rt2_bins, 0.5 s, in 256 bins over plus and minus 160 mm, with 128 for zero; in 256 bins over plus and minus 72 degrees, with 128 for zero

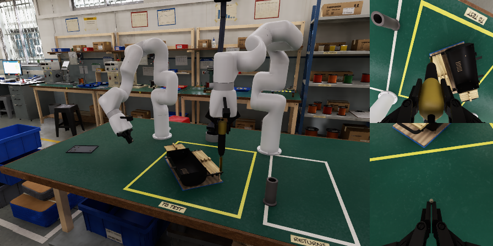R 320 -397 72, 11 61 -78, 98 -18 0, 2. L 451 154 243, 1 0 -100, 35 -94 0, 35. Camera 1280 342 530, -88 -37 -30, -38 92 -2

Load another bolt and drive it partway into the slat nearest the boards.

0 111 205 135 164 123 165 255 129 129 127 128 128 128 255
